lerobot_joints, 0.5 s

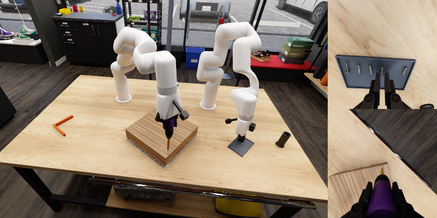R joints 52 40 -31 56 22 79 -17, 612 69 301, 13 12 -98, 68 -73 0, 36. L joints -5 2 -20 154 -14 16 -139, 410 492 46, 10 14 -99, -79 61 0, 8. Camera 1147 87 807, -78 -7 -63, -11 99 3
{"right_j1.pos": 52.1, "right_j2.pos": 39.6, "right_j3.pos": -31.0, "right_j4.pos": 55.9, "right_j5.pos": 21.9, "right_j6.pos": 79.0, "right_j7.pos": -16.6, "right_grip.pos": 40, "left_j1.pos": -5.1, "left_j2.pos": 2.2, "left_j3.pos": -19.6, "left_j4.pos": 153.6, "left_j5.pos": -14.0, "left_j6.pos": 16.0, "left_j7.pos": -138.7, "left_grip.pos": 9}

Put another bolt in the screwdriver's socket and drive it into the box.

{"right_j1.pos": 51.8, "right_j2.pos": 40.1, "right_j3.pos": -30.8, "right_j4.pos": 55.8, "right_j5.pos": 22.0, "right_j6.pos": 78.6, "right_j7.pos": -16.7, "right_grip.pos": 0, "left_j1.pos": -5.1, "left_j2.pos": 2.2, "left_j3.pos": -19.6, "left_j4.pos": 153.6, "left_j5.pos": -14.0, "left_j6.pos": 16.0, "left_j7.pos": -138.7, "left_grip.pos": 10}
